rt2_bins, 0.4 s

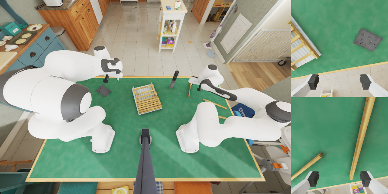R 529 -544 825, 10 -2 -99, 31 95 1, 80. L 479 289 1000, 0 0 -100, 22 97 0, 80. Head 0 60. Camera -93 0 1656, 50 0 -87, 0 -100 0

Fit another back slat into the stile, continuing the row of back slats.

0 145 133 124 131 134 125 120 128 128 128 128 128 128 1 128 128
